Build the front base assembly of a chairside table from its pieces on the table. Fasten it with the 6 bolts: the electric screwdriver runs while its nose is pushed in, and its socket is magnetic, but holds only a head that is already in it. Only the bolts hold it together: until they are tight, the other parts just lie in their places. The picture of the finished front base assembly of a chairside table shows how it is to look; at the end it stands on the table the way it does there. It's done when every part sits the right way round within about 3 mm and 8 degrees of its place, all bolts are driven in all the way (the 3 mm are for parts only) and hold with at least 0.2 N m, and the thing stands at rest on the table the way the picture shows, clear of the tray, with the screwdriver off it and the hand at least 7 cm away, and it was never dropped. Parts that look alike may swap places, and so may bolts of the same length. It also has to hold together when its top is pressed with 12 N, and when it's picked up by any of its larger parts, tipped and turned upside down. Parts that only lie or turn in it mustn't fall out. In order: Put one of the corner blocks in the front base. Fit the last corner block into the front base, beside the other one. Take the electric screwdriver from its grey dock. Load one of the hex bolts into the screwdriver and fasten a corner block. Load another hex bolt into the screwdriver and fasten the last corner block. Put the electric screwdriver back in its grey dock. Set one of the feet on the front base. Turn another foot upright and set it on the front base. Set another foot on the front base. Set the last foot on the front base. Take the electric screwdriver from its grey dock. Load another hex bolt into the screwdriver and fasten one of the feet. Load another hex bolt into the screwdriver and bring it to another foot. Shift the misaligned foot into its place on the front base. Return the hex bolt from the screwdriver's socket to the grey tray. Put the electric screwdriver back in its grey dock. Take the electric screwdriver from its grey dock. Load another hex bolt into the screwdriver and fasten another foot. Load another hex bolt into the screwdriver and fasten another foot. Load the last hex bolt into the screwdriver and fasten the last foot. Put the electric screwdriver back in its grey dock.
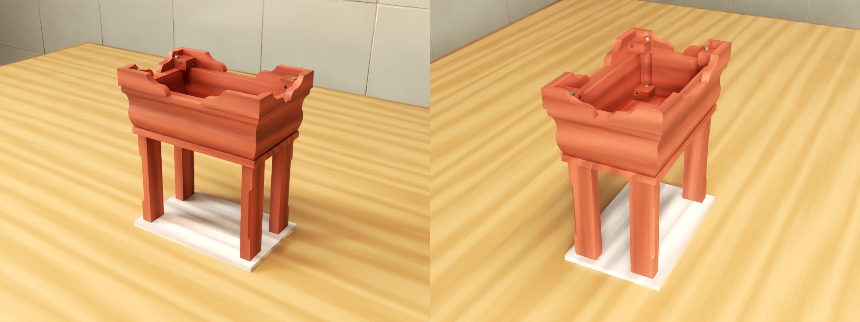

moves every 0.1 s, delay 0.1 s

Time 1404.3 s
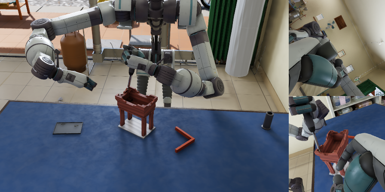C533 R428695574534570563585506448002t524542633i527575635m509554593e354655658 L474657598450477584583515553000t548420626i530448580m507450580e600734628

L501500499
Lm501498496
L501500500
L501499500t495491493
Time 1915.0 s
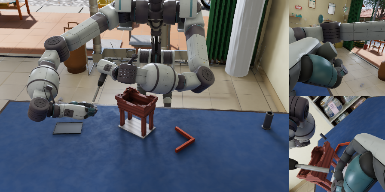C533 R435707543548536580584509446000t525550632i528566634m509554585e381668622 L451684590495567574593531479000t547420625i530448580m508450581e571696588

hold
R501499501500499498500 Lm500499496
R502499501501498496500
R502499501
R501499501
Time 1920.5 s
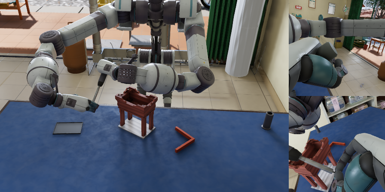C533 R435705543539563567586501448000t524550633i528566635m509554587e374662627 L451684590495566575593530479000t547420626i530448580m507450580e571696588

Lm501498496
Rt500498500i500501500
Ri500501500
Rt500497500i499503500
Rt500494500i499507500m500500503
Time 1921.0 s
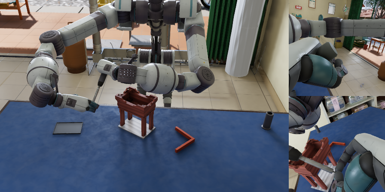C533 R435705543539563567586501448000t524548633i528568635m509554587e374662627 L451684590495566575593531479000t547420626i530448580m508450581e571696588

Rt500494500
hold
Rm500500503 Lm500498495
R498498497
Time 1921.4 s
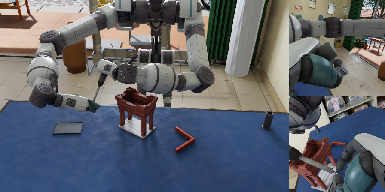C533 R435705543539563567586501448001t524542633i527574635m509554590e374662627 L451684590495567574593531479000t547420626i530448580m508450581e571696588

R496496494m500500503
R494494490
R494494489 L501499500m499498496
R496495492 L507493501501498499500
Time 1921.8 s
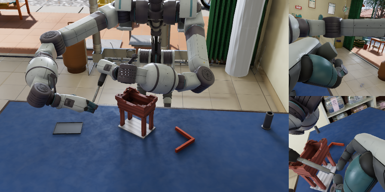C533 R433703540540563567586501448002t524542633i527574635m509554593e376661625 L451684590495567574593530479000t547420626i530448580m508450580e572696588

R499497498499499500500 L516486502503495497500
R507495507497500501500 L527479500507489495500t496491493e538496502
R518490516493502501500 L534475497511483492500
R527485525487504502500 L538475495514479491500m500498495
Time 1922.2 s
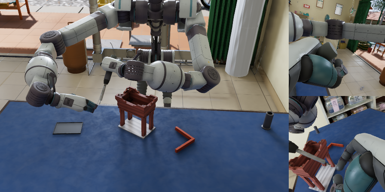C533 R436701541539566564585500448002t524542633i527574635m509554593e373660628 L460677590488559580597525496000t547420625i530448580m507450580e585695589

R533483532481505502500e463488546 L537477496517478491500
R536481536478506503500 L536479496519478492500t496492494
R536481537477506503500 L535480496520478493500m501498496
R532484533480506503500 L536481496519480494500e558494522
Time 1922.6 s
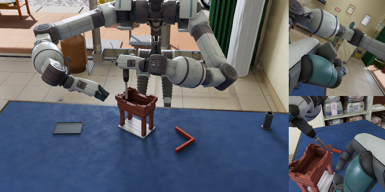C533 R450695553538583540582489444002t524542633i527574635m509554593e360655646 L473667588468540586595509531000t547420625i530448580m507450580e609695595

R527487528484504503500 L536481496518482495500
R521491521489503502500 L533484497516485497500
R517494516493502501500 L529488497512489498500
R510496509 L520498498507494499500
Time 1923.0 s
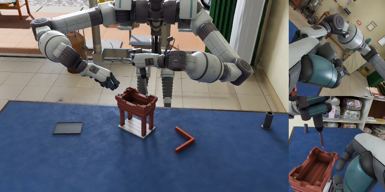C533 R459691562536590523580483442002t524542633i527574635m509554593e355652655 L486660587451523584586495551000t547420625i530448580m508450580e629693604

R504498504 L510508499
R500501501500500500500 L502510500m500498496
L500504499
R500500500
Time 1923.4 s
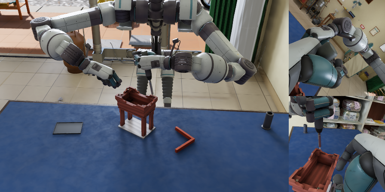C533 R460691563536591522580482442002t524542633i527574635m509554593e354652656 L489662587449520584585493553000t547420625i530448580m508450580e631694607

hold
hold
L500500500
hold
hold
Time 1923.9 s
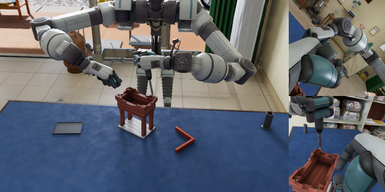C533 R460691563536591522580482442002t524542633i527574635m509554593e354652656 L489662587450521584585493553000t547420625i530448580m508450580e631694607

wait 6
Lm499498496
hold
Lt496492495
Lm500498496
hold
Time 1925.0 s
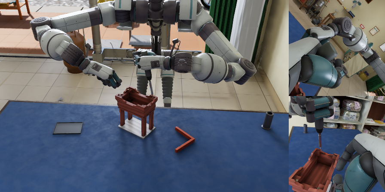C533 R460691563536591522580482442002t524542633i527574635m509554593e354652656 L489662587450521584585493553000t547420626i530448580m507450580e631694607

hold
hold
Lt496492494
Lm501498496
hold
hold
hold
Lm500498496
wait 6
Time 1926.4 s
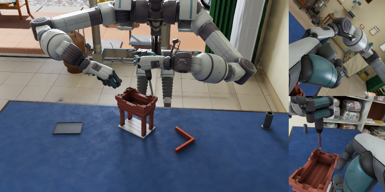C533 R460691563536591522580482442002t524542633i527574635m509554593e354652656 L489662587450521584585493553000t547420626i530448580m508450580e631694607

hold
hold
hold
hold
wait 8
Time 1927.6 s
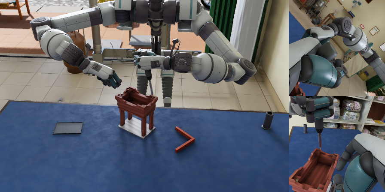C533 R460691563536591522580482442002t524542633i527574635m509554593e354652656 L489662587450521584585493553000t547420626i530448580m507450580e631694607

Lm499498496
hold
hold
Lm500498496
Lt496491493
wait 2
Lt496492494
Lm501498496
hold
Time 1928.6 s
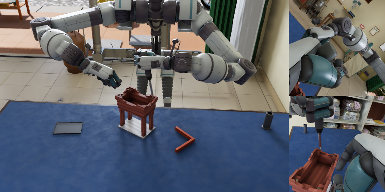C533 R460691563536591522580482442002t524542633i527574635m509554593e354652656 L489662587450521584585493553000t547420625i530448580m508450580e631694607

hold
hold
hold
hold
hold
Lm500498496
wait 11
Lm499498496
hold
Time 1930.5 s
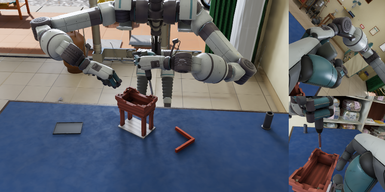C533 R460691563536591522580482442002t524542633i527574635m509554593e354652656 L489662587450521584585493553000t547420625i530448580m507450580e631694607

hold
hold
hold
Lm501498496
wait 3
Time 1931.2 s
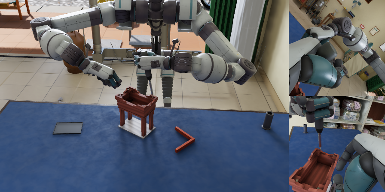C533 R460691563536591522580482442002t524542633i527574635m509554593e354652656 L489662587450521584585493553000t547420625i530448580m508450580e631694607

hold
hold
hold
hold
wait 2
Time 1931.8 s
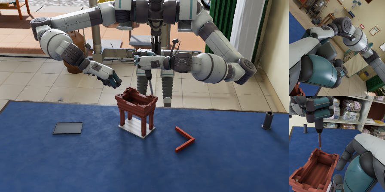C533 R460691563536591522580482442002t524542633i527574635m509554593e354652656 L489662587450521584585493553000t547420625i530448580m508450580e631694607

hold
Lt497492495
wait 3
Lt496492494m500498497
hold
hold
L502501500
L502502500500500500500
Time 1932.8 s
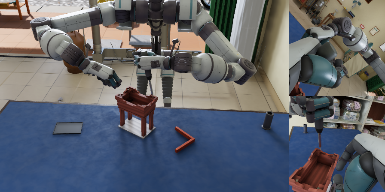C533 R460691563536591522580482442002t524542633i527574635m509554593e354652656 L489663587450521584585493553000t548420626i530448580m508450581e631694607

L502504500m499499496
L500504500
L500503499
L500503500m500499496
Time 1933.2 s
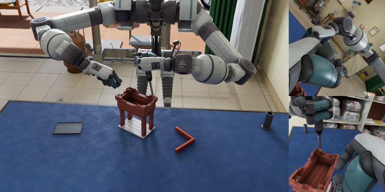C533 R460691563536591522580482442002t524542633i527574635m509554593e354652656 L489664586450520584585493552000t548420626i530448580m507450580e631696608

L500503500
L501503500i502495491
L501502500t496492494
L500501501m501499496
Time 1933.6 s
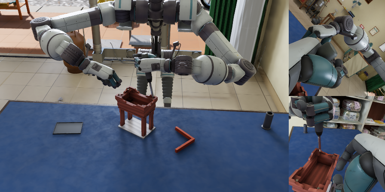C533 R460690563536591522580482442002t524542633i527574635m509554593e354652656 L490665586450520584585493552000t548420626i530448580m507450580e632696609

L499501501
L499501501e503496499
L499501501
L499501502i501495491
